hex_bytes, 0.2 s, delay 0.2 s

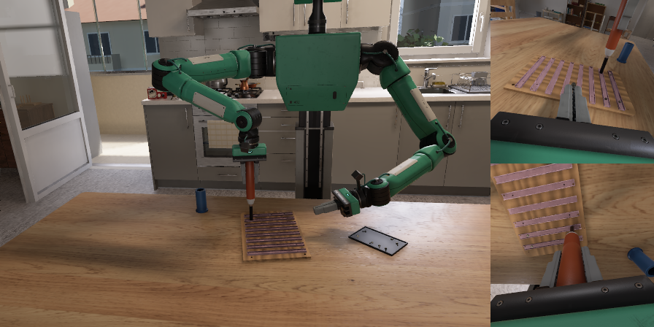R -1 441 1141, -1 100 2, -100 -1 -4, 29. L 215 526 1062, -97 21 -12, -13 0 99, 2. Base. Camera 606, -1 32 95, 100 4 0

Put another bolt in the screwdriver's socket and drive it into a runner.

7F87BB7CC78A80E819FFF800800800800800800FF5800800800
